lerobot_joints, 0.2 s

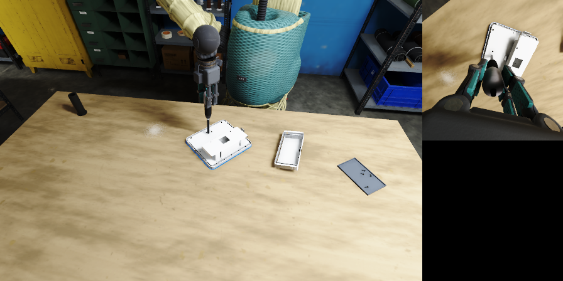R joints 139 20 62 106 -47 -73 -92, 614 60 207, 1 1 -100, 33 94 2, 32. Torso joints 392. Base. Camera 1209 474 750, -57 -38 -73, -55 83 -1
{"j1.pos": 138.5, "j2.pos": 20.1, "j3.pos": 62.4, "j4.pos": 106.0, "j5.pos": -47.5, "j6.pos": -73.2, "j7.pos": -92.1, "grip.pos": 29, "t1.pos": 392.3, "forward.pos": 0.0, "left.pos": 0.0, "turn_left.pos": 0.0}

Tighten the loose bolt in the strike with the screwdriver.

{"j1.pos": 138.3, "j2.pos": 20.0, "j3.pos": 62.1, "j4.pos": 106.5, "j5.pos": -48.0, "j6.pos": -72.5, "j7.pos": -91.8, "grip.pos": 0, "t1.pos": 391.8, "forward.pos": 0.0, "left.pos": 0.0, "turn_left.pos": 0.0}
